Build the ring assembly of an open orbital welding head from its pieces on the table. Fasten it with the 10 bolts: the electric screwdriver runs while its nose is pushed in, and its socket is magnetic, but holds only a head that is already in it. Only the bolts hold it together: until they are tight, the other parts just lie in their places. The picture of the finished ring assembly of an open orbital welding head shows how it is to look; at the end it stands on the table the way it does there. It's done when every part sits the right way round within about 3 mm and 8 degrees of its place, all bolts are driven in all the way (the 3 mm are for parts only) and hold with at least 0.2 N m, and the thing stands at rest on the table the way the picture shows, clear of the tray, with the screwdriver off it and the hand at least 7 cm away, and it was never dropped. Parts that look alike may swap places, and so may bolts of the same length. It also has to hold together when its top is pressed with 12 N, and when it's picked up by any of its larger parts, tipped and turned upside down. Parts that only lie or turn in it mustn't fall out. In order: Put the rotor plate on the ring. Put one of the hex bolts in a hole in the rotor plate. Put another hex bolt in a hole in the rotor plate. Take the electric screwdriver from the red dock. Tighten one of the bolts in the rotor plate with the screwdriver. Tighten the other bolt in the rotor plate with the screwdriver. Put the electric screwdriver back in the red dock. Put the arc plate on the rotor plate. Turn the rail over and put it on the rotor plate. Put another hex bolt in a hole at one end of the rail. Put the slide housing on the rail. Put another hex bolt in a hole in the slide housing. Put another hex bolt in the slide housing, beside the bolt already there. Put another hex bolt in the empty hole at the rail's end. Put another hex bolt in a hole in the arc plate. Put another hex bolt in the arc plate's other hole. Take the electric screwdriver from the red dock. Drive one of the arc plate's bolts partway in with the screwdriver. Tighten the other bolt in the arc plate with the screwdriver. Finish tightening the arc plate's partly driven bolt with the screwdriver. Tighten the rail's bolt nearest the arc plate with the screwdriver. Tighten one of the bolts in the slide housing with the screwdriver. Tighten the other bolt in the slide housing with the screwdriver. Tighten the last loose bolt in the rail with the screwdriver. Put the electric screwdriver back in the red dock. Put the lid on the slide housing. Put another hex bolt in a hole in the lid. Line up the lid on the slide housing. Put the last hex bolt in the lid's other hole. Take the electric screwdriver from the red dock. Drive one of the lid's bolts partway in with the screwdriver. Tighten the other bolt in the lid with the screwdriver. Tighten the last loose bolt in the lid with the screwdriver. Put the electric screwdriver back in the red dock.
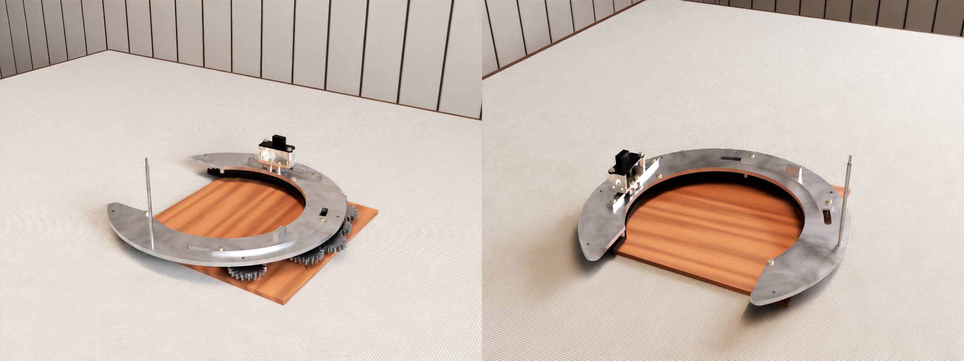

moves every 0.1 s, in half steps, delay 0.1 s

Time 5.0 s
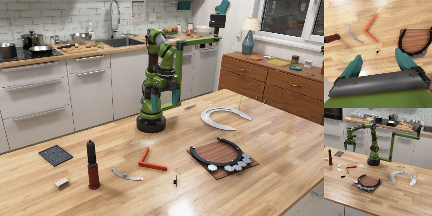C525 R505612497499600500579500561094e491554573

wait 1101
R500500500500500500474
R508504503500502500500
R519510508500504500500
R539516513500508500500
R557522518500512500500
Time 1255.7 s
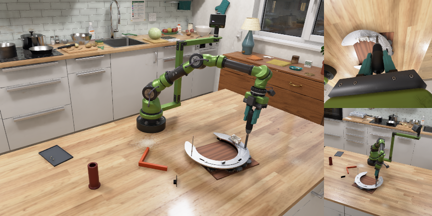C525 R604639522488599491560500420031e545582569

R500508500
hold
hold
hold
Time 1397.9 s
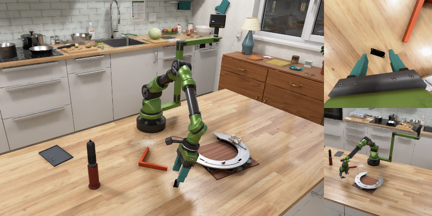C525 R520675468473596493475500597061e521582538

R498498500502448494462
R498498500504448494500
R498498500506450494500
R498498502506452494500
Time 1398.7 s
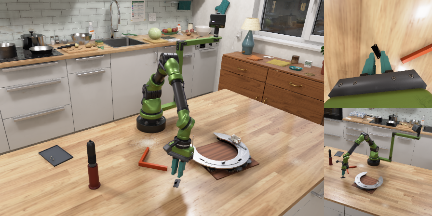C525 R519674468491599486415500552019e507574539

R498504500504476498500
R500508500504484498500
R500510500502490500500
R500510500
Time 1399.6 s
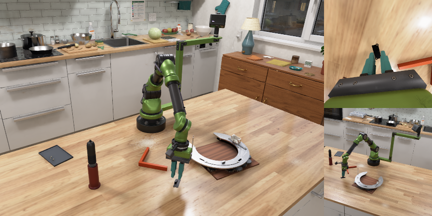C525 R519677468495599488406499533019e504575536

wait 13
R500504500
R500510498
R500518498502500498500
R500522496
R500520498
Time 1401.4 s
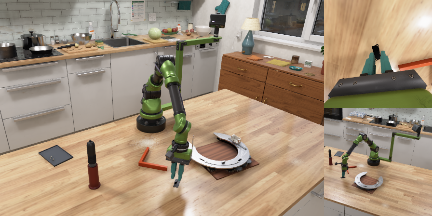C525 R519679468495599489406499533019e504577535

R500514500
R500510502
R500508500
hold
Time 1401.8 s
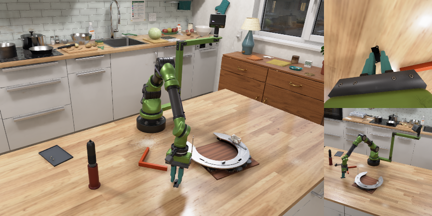C525 R519682468496599489406500533019e504578534

hold
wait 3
R500500500502500500481
hold
R500500500
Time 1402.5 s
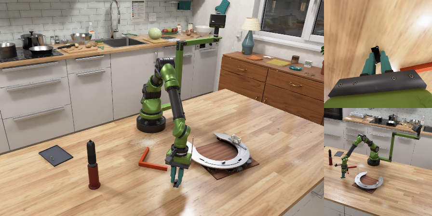C525 R519683468496599489406499533019e504579533

hold
hold
hold
hold
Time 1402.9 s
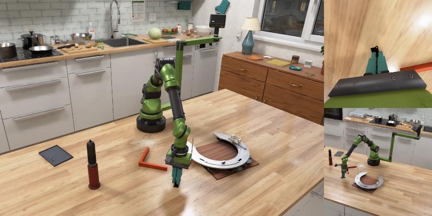C525 R519683468496599490406499533007e504579533

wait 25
R500492500
R498478502
R505462508500506500500
R517448517500516500500
R532440529500526500500
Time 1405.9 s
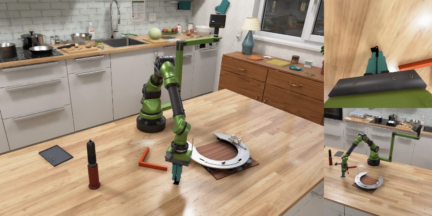C525 R519678468496599490406499535007e504576535

R543440537500536500500e530470548
R549446546500542502500
R550452550500544502500
R552460550502546500500
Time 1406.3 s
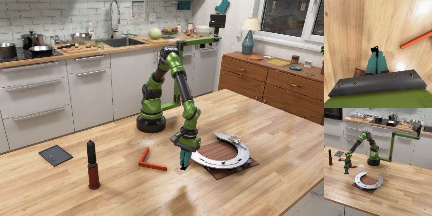C525 R528665476493599490418500557007e509570545

R556470552502546500500
R558480551500548500500
R557490547500548500500
R558496549500548500500
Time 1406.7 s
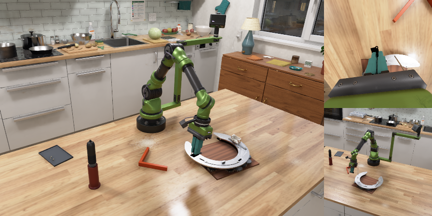C525 R540658487489599493444500583007e515567554

R558500553500548500500
R558500551500548500500
R560500549500550500500
R558500549500550500500
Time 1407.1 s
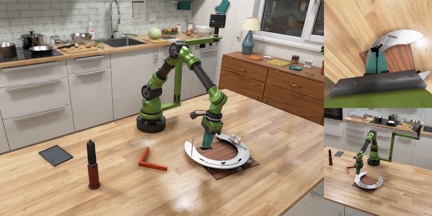C525 R553658498487599497477500597007e521567558

R556500549502548500500
R558500549502548500500
R558500551500548500500
R556500551500548500500
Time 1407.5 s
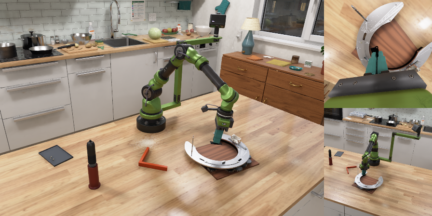C525 R567658509487599502515500599007e527569562

R556502549500550500500
R558502549500550500500
R558504551500548500500
R556504551500546500500e530514526
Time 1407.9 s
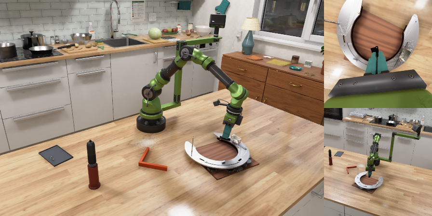C525 R579658520488599506551501586007e533572566

R556504551500546500500
R551506546500542498500
R543510539502538498500
R536514533502530498500
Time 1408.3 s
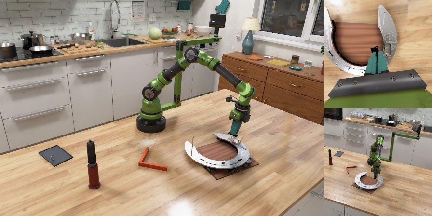C525 R592659531491599510577501564007e540575571

R526518526500524500500
R515518515500516500500
R508518505
R502512500
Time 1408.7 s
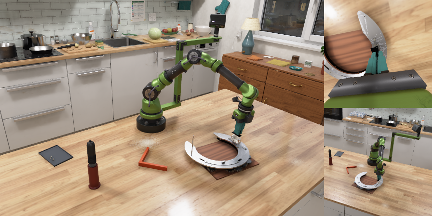C525 R598663537493599512588500548007e543577573

R500504500
hold
hold
hold
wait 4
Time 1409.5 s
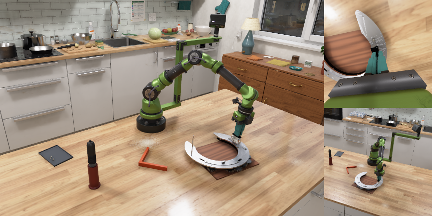C525 R598664537494599512588500548007e543578573

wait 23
R500502500498500498500
R500506500
R498508500500502498500
R498510500500500496500
R498506500498500496500
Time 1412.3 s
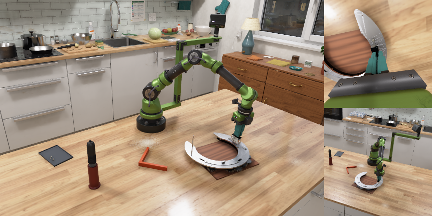C525 R598665537495599511588499547007e543578573

R500504500
R500504500500500498500
hold
R498502500
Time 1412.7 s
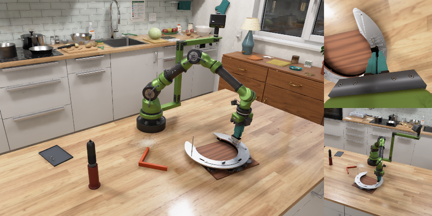C525 R598666537497599511588497547007e542577573

R498504500
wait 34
R500502498
R502502498
hold
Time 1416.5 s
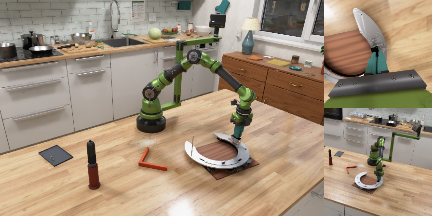C525 R598666537497599511588497547007e542577573

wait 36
R500502500500500500514
R500502500500500500509
hold
hold
hold
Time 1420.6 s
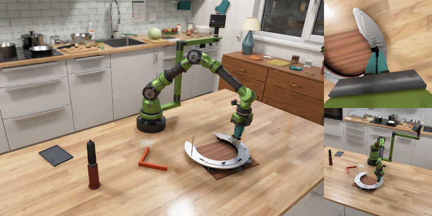C525 R598667536497599511588497547015e543577573

hold
hold
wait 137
R500496500
R500484500
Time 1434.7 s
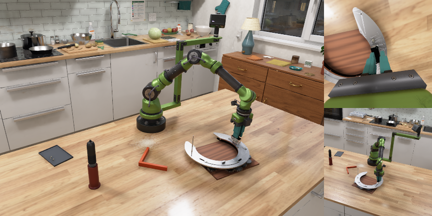C525 R598667537497599511588497547016e543577573

R498468498500504500500
R488452495498516500500
R475442492496530500500
R467442491496542500500
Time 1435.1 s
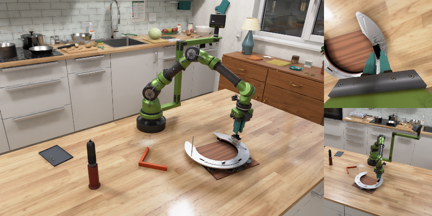C525 R596658536498599510592497540016e540574574

R461448491496550500496
R453456486496552500500
R447464480496550502500
R436472473496546502506
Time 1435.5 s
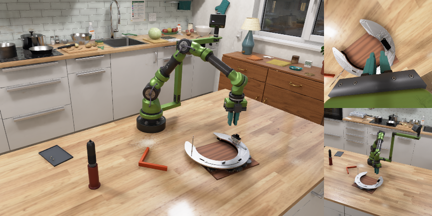C525 R586647533502600506600497503014e531566578

R424478468498544502500
R421482462498542502500
R419486460496538502500
R419492458496536502500
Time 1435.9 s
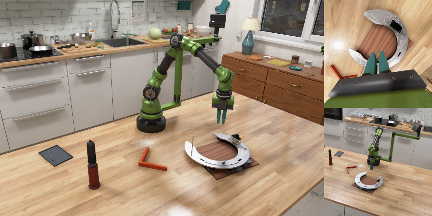C525 R570643526503600503595498470012e521560580

R419494456498536502500e476490500
R419496458498534504500
R421496460498532504500
R417498455498532504500
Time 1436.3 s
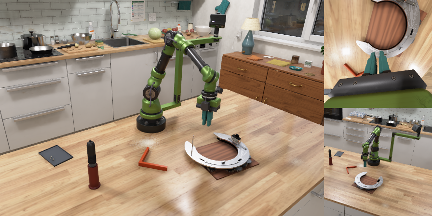C525 R552641517502600500584498446012e514558580

R415500453498532502500
R417502457498530502500
R417504461498530504500
R415504463498530504500
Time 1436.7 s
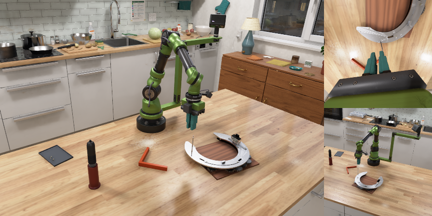C525 R533641507500600498568499427012e510557578

R410502465498530502500
R408498469498530502500
R406496473498530504500
R403498478500532504500
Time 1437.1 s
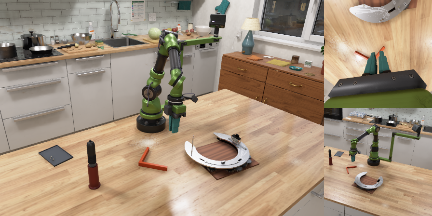C525 R513641500498600497549498413012e508557575

R403500482500532504500
R405500485500530504500
R403498486500528504500
R405498489498528504500e504508472
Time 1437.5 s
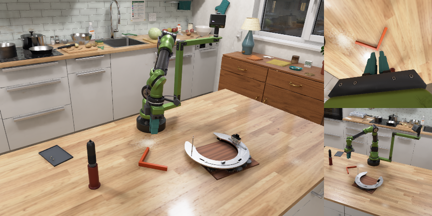C525 R491641497495600498527499404012e507557570

R406498491498530504500
R404498495500530504500
R400498498500530502500
R402500500500528502500
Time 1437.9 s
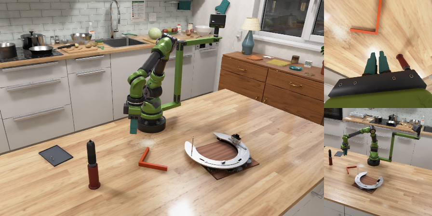C525 R469641495492600499505499400012e506559563

R404502503500528504500
R405502507500528504500
R403500511502528504500
R405500509502528504500
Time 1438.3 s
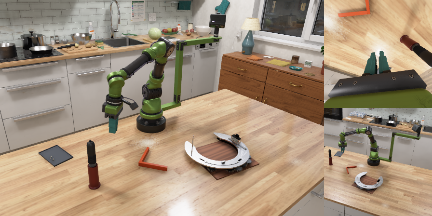C525 R448641497490600501483499402012e503563554

R405502509500528502500
R405504511500528502500
R405508511502530504500
R405512509502532504500
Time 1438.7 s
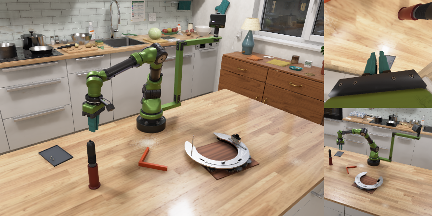C525 R427642499489599504461500408012e495568543

R407516507500532504500
R411520507502534504500
R413524507502536504500
R417532506502538504500
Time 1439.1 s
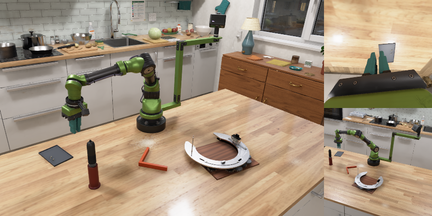C525 R406646501489599509439500421012e482577533

R423540504502540502500
R432550501502542502500
R442560498502544504500
R454568494504542502500
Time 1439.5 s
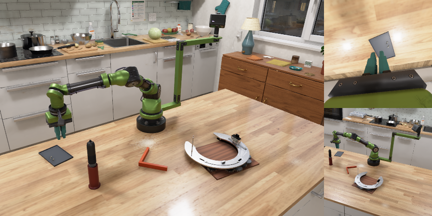C525 R390655502491599514417501444012e467590526

R464570493504540502500
R472566494502536502500
R476558494502532502500
R484550495502524502500
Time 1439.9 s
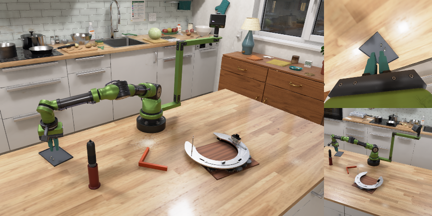C525 R382670501495598519404501471012e456605523

R490542499500516500500
R494530500500508500500
R496518500500504500500
R498508500
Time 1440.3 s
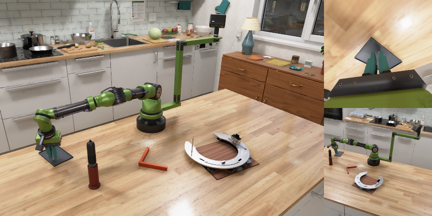C525 R380679501497598521402501482012e451612523

hold
R500500500
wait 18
R500502500
R500508500
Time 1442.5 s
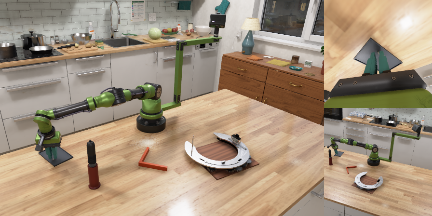C525 R380679501497598521402501482012e451613523

R500512502500502502500
R498514502
R498514502
R498510502500502500500
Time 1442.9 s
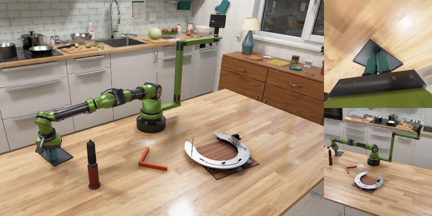C525 R380682501496598521401500483012e451614523

R500506502
hold
hold
R500506502500500500489
hold
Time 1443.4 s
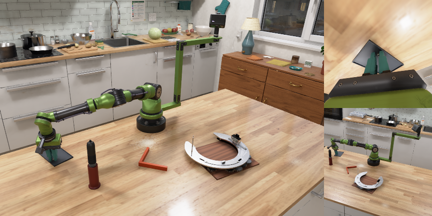C525 R380682501496598520401499483011e451614523

hold
hold
hold
hold
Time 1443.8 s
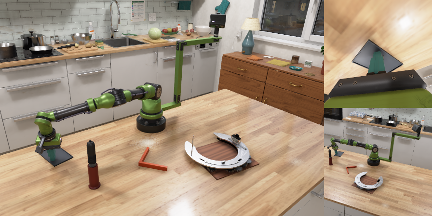C525 R379682501495598520401499483000e451614523

R500500500500500500500
hold
hold
hold
hold
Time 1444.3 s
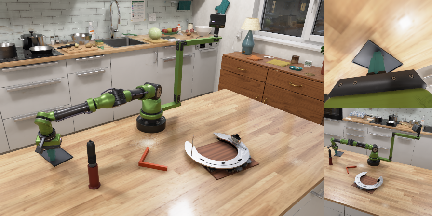C525 R379682501495598520401499483000e451614523

hold
hold
hold
hold
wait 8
